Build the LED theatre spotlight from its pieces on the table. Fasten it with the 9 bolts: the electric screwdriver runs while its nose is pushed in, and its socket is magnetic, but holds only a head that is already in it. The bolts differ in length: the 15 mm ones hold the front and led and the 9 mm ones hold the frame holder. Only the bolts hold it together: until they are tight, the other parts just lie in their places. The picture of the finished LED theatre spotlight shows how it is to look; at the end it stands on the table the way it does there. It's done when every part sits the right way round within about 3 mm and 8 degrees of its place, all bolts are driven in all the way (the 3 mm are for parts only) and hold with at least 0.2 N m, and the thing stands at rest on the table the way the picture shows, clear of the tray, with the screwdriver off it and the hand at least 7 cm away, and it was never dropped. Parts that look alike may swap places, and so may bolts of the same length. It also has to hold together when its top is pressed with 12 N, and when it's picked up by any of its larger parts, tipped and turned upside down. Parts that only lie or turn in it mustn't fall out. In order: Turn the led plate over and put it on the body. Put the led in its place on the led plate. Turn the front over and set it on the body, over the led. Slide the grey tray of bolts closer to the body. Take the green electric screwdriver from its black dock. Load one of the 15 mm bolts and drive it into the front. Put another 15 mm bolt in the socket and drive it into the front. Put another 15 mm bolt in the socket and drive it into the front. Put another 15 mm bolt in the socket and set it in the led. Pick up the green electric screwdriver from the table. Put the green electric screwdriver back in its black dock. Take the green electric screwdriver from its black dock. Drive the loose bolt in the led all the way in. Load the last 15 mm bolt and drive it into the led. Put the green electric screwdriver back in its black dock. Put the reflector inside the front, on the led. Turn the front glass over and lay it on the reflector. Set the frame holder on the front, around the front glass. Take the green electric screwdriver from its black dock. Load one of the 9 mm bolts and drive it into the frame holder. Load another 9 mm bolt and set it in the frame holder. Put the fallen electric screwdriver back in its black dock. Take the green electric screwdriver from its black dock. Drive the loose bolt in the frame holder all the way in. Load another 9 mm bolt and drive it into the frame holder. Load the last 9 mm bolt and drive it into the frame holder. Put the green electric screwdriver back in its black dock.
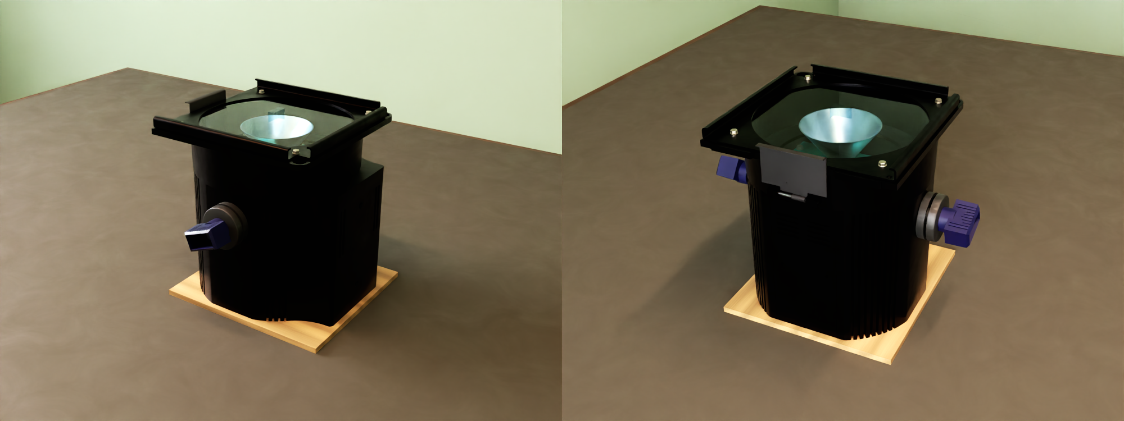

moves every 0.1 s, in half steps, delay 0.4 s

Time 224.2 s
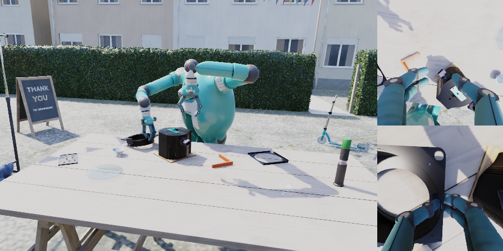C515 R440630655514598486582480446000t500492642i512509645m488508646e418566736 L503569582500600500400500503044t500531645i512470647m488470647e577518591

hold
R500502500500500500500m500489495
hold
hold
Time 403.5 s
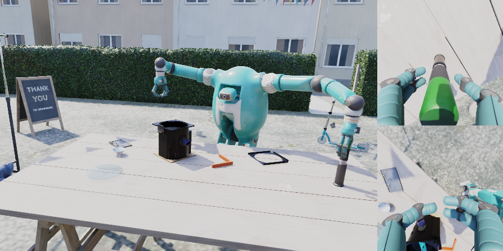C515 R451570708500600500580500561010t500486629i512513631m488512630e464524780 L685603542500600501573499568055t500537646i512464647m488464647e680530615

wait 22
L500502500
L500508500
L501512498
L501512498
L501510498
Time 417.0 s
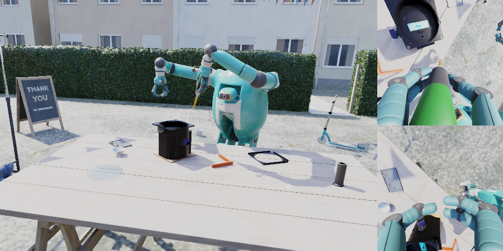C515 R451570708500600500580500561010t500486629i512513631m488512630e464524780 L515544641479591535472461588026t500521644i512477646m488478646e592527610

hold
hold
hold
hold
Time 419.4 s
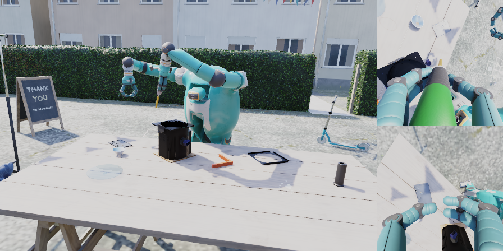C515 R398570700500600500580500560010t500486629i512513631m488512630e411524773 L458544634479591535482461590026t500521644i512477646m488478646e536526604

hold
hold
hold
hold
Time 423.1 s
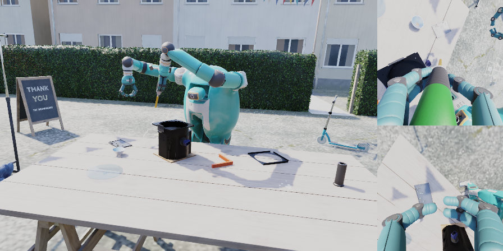C515 R398570700500600500580500560010t500486629i512513631m488512630e411524773 L459544634478591535482461590026t500521644i512477646m488478646e536526603

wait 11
R499504494500506500500 L501498498
R495520487500514500500 L500500493
R487542469501530498500 L501502491498500499500
R480560452500548500500
R476568437500560500500
R475572431500566503500
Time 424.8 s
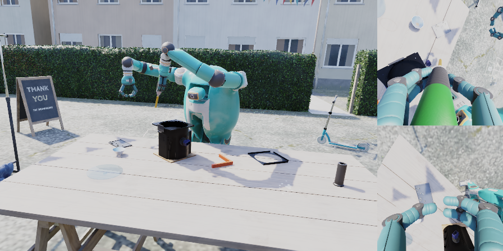C515 R398571699500600500582500558010t500486629i512513631m488512630e410524772 L459544634478591535482461590026t500521644i512477646m488478646e536526603

R476572432500568503500
R477574435499568502500
R476574437499568502500
R477576435499566502500
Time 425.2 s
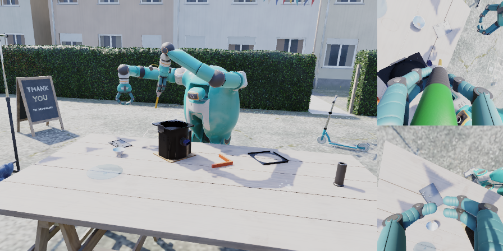C515 R393584688501600501597499524010t500486629i512513631m488512630e407532763 L459544633479592534482462591026t500521644i512477646m488478646e536526603

R477576435499566502500
R474576436499568502500
R477572442500560503500
R484566457500544503500e517528444
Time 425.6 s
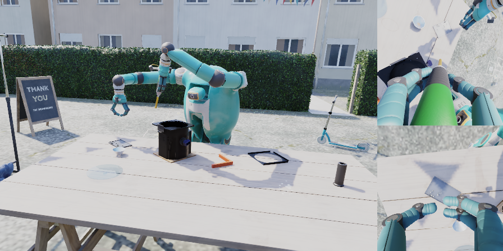C515 R388600674501600501596500473010t500486629i512513631m488512630e406542747 L459544633479592534482462591026t500521644i512477646m488478646e536526603

R489556473498526503500
R495544489
R498528499
R500512500500500500500
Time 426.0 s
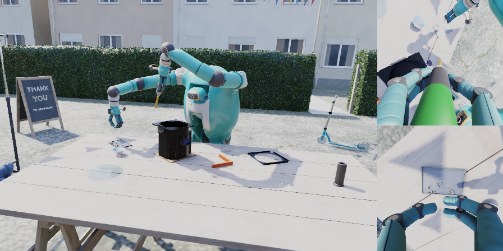C515 R383615662501600501577500436010t500486629i512513631m488512630e409552731 L459544633479592534482462591026t500521644i512477646m488478646e536526603

hold
hold
hold
hold
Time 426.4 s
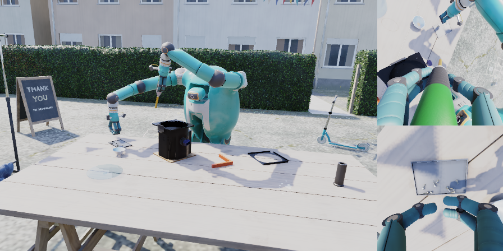C515 R382625658500600501569501427010t500486629i512513631m488512630e412556726 L459544633479592534482462591026t500521644i512477646m488478646e536526603

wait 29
Le506488499
Le515468496
Le522452496
Le524450497
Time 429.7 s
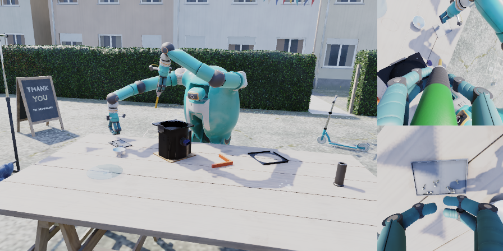C515 R382625658500600501569501427010t500486629i512513631m488512630e412556726 L459544633479591534482462591026t500521644i512477646m488478646e536526603

Le522448500
Le519448504
Le517448507
L500496500e515450510
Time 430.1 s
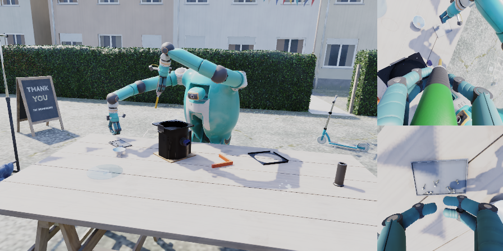C515 R382625658500600501569501427010t500486629i512513631m488512630e412556726 L459544633479592534482462591026t500521644i512477646m488478646e539521603

Le514450512
Le512452514
Le508468510
hold
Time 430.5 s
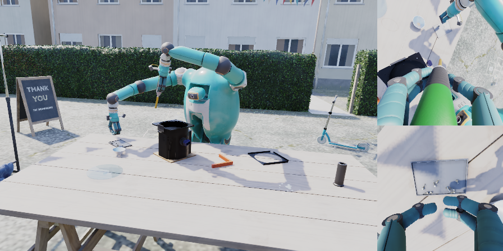C515 R382625658500600501569501427010t500486629i512513631m488512630e412556726 L459544633479592534482462591026t500521644i512477646m488478646e543510603

hold
hold
hold
hold
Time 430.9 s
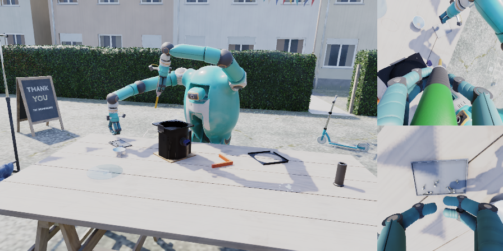C515 R382625658500600501569501427010t500486629i512513631m488512630e412556726 L459544633479591534482462591026t500521644i512477646m488478646e545501606

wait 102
Lt500480492
hold
hold
hold
hold
hold
hold
hold
hold
hold
hold
hold
hold
hold
hold
hold
hold
hold
hold
hold
hold
hold
hold
hold
hold
hold
Rt500499500m500501500
R499508502497500498500t500495500i500504499m500505500
R499518504493500495500t500498501i500501500m500502501
R496532509491500492500t500492501i500508500m500509501
R495542511488500489500i500507500
R495548511488500489500t500492501i500508500m500508500
R497544508491498492500t500492500i500509500m500508499
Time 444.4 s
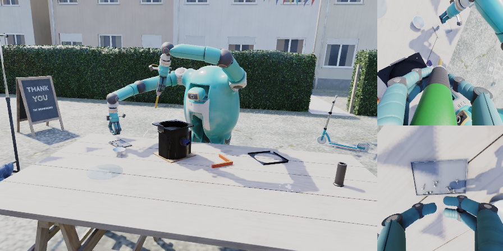C515 R382626658501600500569500427012t500485629i512514631m488514630e412556726 L459544633479591534482462591026t500521644i512477646m488478646e545500606

R499538504 L500496500
R500532503t500496500
R500520503t500498500m500502500 L500498500
R500508500t500499499
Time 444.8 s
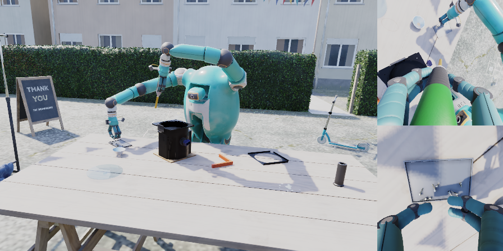C515 R381634660508599492568489428027t500477630i512521631m488522631e412561729 L459544633479592534482462591026t500521644i512477646m488478646e545500606

hold
hold
hold
hold
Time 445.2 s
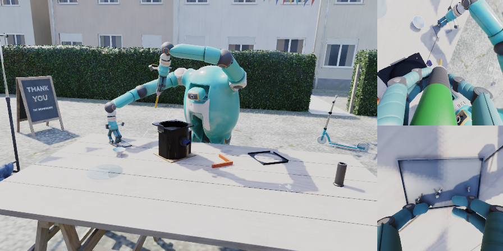C515 R381641661510599491569487428040t500471630i512528631m488528630e414565728 L459544633479592534482462591026t500521644i512477646m488478646e545500606

hold
hold
hold
hold
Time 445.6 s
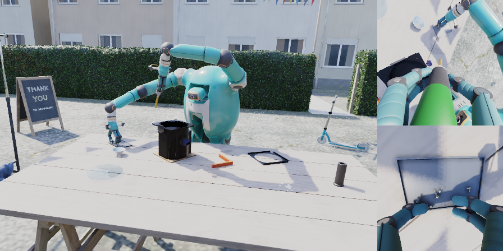C515 R381641661510599491569487428040t500471629i512528631m488528630e414565728 L458544633479592534482462591026t500521644i512477646m488478646e545500606

Lm500515496
hold
Lm500515495
Lt500481492
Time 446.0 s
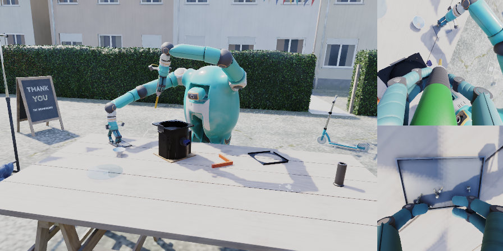C515 R381641661510599491569487428040t500471629i512528631m488528630e414565728 L458544633479592534482462591026t500521644i512477646m488478646e545500606

hold
hold
hold
hold
hold
hold
hold
Lm500516495
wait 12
R500504500
R501508498
R503510500t500500501
R507508505
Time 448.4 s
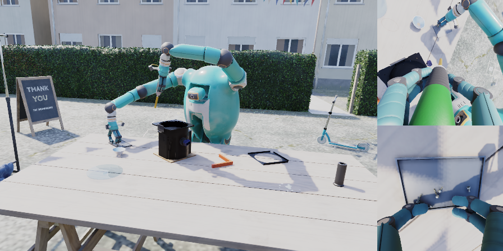C515 R381641661510599491569487428040t500471629i512528631m488528630e414565728 L458544633479592534482462591026t500521644i512477646m488478646e545500606

R509508508
R510508510t500498503
R511506508
R507502507
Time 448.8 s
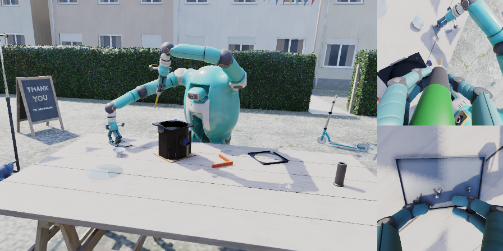C515 R381642661509599491569487428039t500472628i512528631m488528630e414565727 L459544633479591534482462591026t500521644i512477646m488478646e545500606

R507498507t500499500 Lm500516494
R510498510
R512500511
R511500512
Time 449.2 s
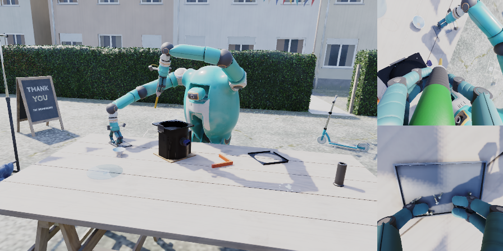C515 R383643662509599491569487428040t500471630i512528631m488528630e414566730 L458544633479591534482462591026t500521644i512477646m488478646e545501606

R510498510t500501500
R509494508
R505488506
R500478503
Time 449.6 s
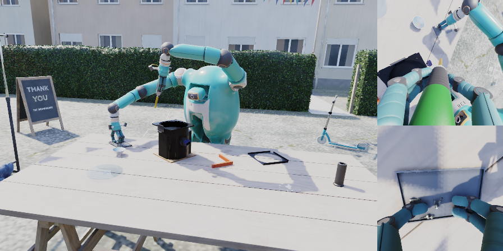C515 R385642664510599491569487428041t500470630i512528631m488528630e413566734 L459544633479591534482462591026t500521644i512477646m488478646e545500606

R497474498e494480501
R496476495
R498484496
R500494500
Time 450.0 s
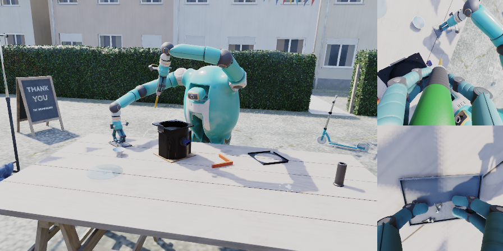C515 R387641666509599491569487428040t500471630i512528631m488528630e412565737 L459544633479591534482462591026t500521644i512477646m488478646e545500606

hold
hold
hold
hold
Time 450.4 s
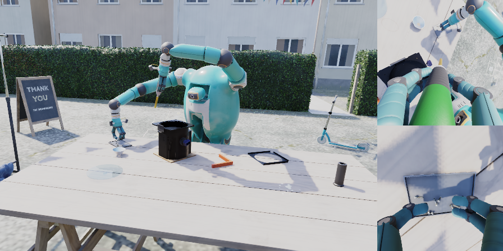C515 R387636665510599491569487428040t500471630i512528631m488528630e411562737 L459544633479591534482462591026t500521644i512477646m488478646e545500606

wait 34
Rt500502500i500498500m500499500
R496490495502500501500t500502499
R492474490505500503500t500505498i500495499m500496499
R489450480507500507500t500509496i500493497m500492497
R488428472511500512500t500512495i500490496m500490496
